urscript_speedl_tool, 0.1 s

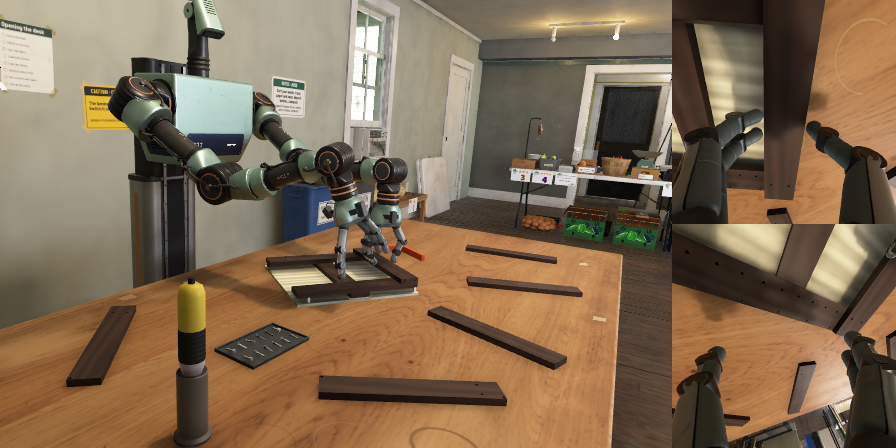R 77 304 1039, 32 95 -1, 65 -21 73, 126, tips 0 -75 146, 12 74 147, -12 74 147. L 147 354 1236, -1 100 -4, 92 2 39, 48, tips 0 34 145, 12 -31 146, -12 -32 146. Base. Camera 1168, 1 21 98, 100 -5 0

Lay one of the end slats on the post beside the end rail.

speedl(in_tool([0.000, 0.000, 0.000, 0.00, 0.00, 0.00]), a=5) # right
rq_move(0) # right
set_thumb([0.000, 0.000, 0.000]) # right
set_index([0.000, 0.000, 0.000]) # right
set_middle([0.000, 0.000, 0.000]) # right
speedl(in_tool([0.000, -0.004, -0.087, 0.00, 0.00, 0.00]), a=5) # left
rq_move(156) # left
set_thumb([0.000, 0.000, 0.000]) # left
set_index([0.000, 0.000, 0.000]) # left
set_middle([0.000, 0.000, 0.000]) # left
set_base([0.000, 0.000, 0.00])
